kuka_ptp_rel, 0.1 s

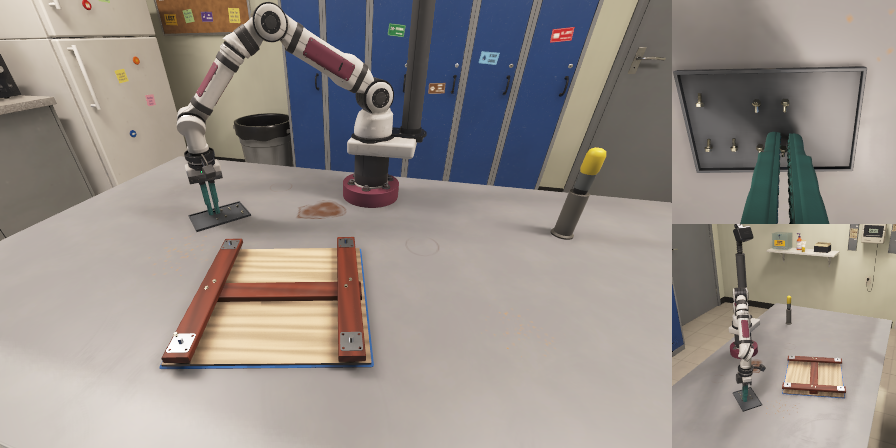R joints 57 51 88 -20 46 73, 236 -398 19, -6 -6 -100, 69 -72 0, 6. Camera 867 158 434, -81 -26 -52, -29 96 -2

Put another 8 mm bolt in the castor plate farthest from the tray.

PTP_REL {A1 -0.27, A2 -0.88, A3 0.38, A4 1.32, A5 0.93, A6 -1.50}
GRIP(0.0)
